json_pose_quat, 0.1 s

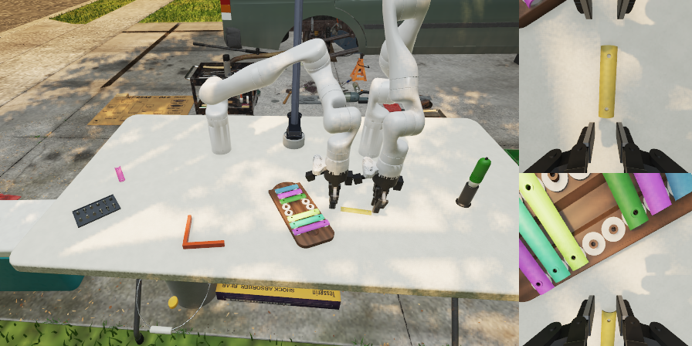R 421 132 47, 1 3 -100, -100 9 0, 28. L 435 276 48, -1 -4 -100, -100 10 0, 28. Camera 1209 -29 790, -78 -9 -62, -9 100 -3
{"right": {"position": [0.421, 0.132, 0.047], "rotation": [0.012, -0.673, 0.739, 0.010], "gripper": 0.028}, "left": {"position": [0.435, 0.276, 0.048], "rotation": [0.015, 0.672, -0.741, 0.011], "gripper": 0.028}}

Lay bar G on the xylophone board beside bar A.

{"right": {"position": [0.421, 0.135, 0.047], "rotation": [0.015, -0.673, 0.739, 0.011]}}
